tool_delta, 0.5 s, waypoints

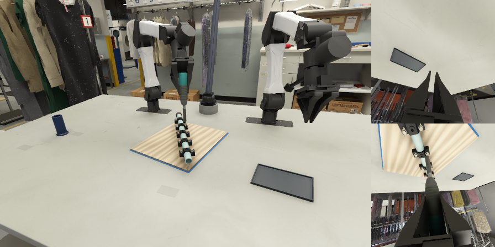R -17 198 742, 10 70 -71, 99 0 14, 31. L 366 253 564, -2 91 -42, 100 0 -5, 12. Camera 381, -2 41 91, 100 4 0

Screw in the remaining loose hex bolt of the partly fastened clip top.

R505502503500500500490 L500500500501500501501
